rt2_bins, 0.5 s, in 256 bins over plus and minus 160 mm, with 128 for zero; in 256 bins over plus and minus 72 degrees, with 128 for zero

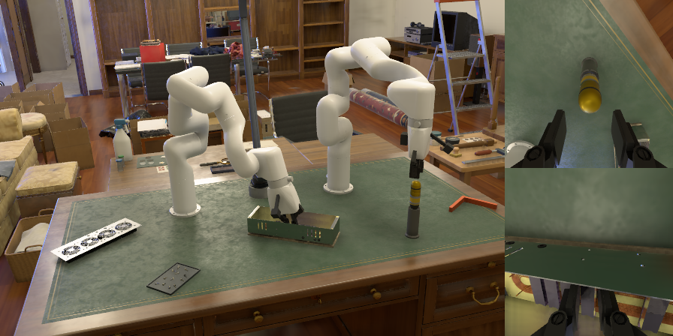R 385 12 47, 16 20 -97, -56 -79 -25, 20. L 520 410 249, 0 0 -100, 73 -68 0, 50. Camera 1867 -446 856, -91 20 -36, 24 97 -5

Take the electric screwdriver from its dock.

0 130 130 131 128 128 128 199 128 128 128 128 128 128 113
